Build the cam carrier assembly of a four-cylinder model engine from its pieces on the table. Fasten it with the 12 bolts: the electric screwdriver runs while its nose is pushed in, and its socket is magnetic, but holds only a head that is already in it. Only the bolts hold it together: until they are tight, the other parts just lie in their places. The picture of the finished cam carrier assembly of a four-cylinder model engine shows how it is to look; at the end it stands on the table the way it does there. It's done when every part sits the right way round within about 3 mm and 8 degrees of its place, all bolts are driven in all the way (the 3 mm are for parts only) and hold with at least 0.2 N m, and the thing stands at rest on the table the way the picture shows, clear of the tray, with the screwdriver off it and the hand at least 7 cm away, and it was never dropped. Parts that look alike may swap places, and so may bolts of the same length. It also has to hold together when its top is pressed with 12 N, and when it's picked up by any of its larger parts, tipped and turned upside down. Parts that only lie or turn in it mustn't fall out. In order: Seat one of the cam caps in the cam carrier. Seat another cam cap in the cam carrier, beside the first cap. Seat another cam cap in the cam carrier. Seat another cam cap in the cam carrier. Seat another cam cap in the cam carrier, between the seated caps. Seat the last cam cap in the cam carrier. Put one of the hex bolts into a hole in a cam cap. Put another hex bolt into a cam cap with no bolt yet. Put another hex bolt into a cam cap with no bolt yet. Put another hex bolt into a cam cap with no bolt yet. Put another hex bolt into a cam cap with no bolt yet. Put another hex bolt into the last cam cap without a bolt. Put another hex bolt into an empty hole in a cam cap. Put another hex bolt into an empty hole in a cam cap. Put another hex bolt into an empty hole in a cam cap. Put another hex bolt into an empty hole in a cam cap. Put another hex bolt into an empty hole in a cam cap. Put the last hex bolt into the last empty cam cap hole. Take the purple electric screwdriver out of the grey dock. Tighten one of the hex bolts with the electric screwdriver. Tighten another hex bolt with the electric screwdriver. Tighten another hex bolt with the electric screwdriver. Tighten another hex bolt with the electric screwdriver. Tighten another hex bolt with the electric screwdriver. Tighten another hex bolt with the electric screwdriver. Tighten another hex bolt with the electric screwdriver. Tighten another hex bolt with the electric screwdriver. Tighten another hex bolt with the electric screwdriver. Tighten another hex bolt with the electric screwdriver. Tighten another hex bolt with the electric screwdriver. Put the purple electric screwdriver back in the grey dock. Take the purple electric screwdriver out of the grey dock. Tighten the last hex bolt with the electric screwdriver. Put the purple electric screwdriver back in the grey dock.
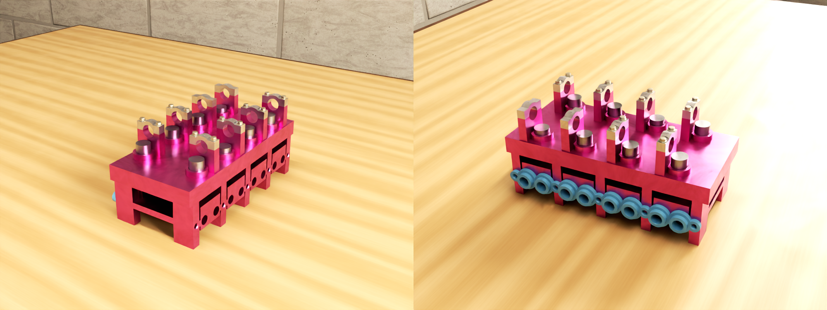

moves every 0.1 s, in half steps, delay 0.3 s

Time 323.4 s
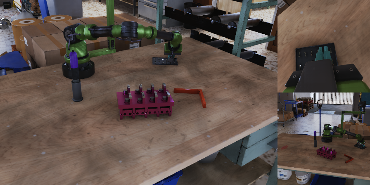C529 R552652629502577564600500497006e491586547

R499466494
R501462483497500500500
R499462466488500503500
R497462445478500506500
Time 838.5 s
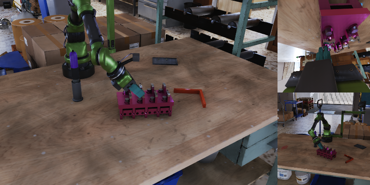C529 R504628477563575520470500595006e442547529

hold
hold
hold
hold
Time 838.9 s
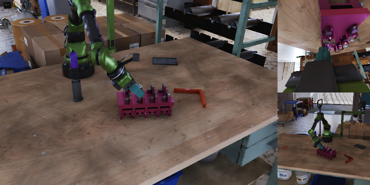C529 R504628477563575520470500595006e442547529

hold
hold
hold
hold
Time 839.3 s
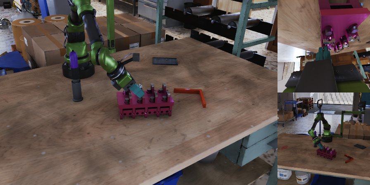C529 R504627477563575520470500595006e442547529

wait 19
R502502501
R503506502
R503508502
R502506501
R500504500
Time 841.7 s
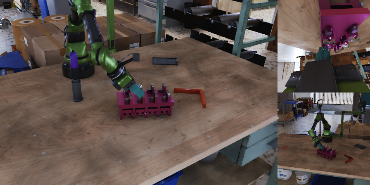C529 R505628477563575520470500595006e442547529

R500504500
hold
hold
hold
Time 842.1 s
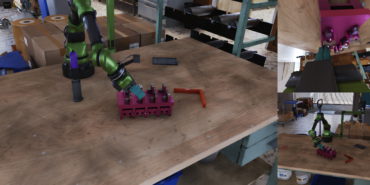C529 R505629477563575520470500595006e442548528

R498502499
hold
hold
R500500500
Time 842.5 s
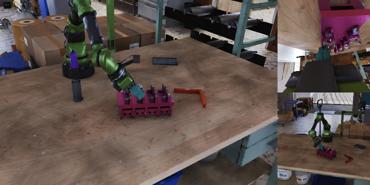C529 R505629477563575520470500595006e442548528

hold
hold
hold
hold
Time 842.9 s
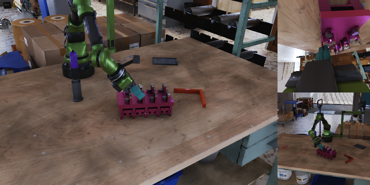C529 R505629477563575520470500595006e442548528

hold
hold
hold
hold
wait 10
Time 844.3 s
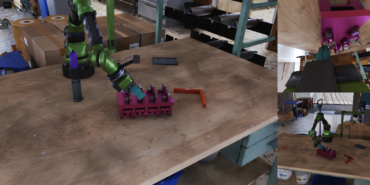C529 R505629477563575520470500595006e442548528

hold
hold
hold
hold
hold
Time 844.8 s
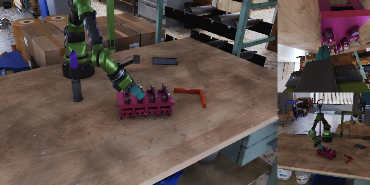C529 R505629477563575520470500595006e442548528

hold
hold
hold
hold
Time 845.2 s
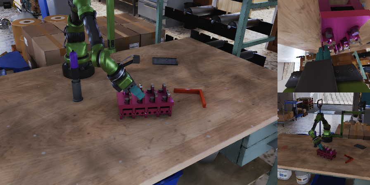C529 R505629477563575520470500595006e442548528

hold
hold
hold
hold
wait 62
